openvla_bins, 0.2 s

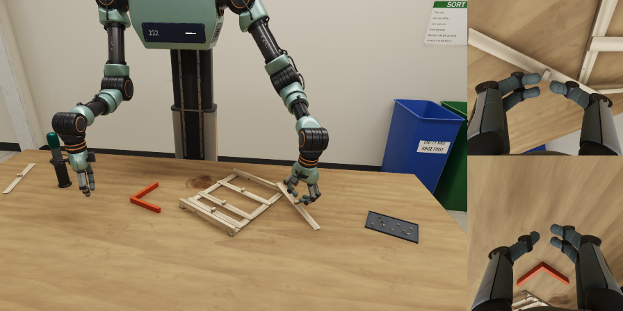R -489 114 997, 1 89 45, -31 -43 85, 16, tips 0 -17 145, 12 16 147, -12 16 147. L 221 146 1009, -6 83 56, -75 -41 53, 12, tips 0 15 129, 12 -14 131, -12 -14 131. Base. Camera 605, 1 -90 -43

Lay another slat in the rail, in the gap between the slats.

128 128 128 128 128 128 34 128 128 128 128 128 128 128 128 128 127 134 132 128 128 128 26 128 128 128 128 128 128 128 128 128 128 128 128
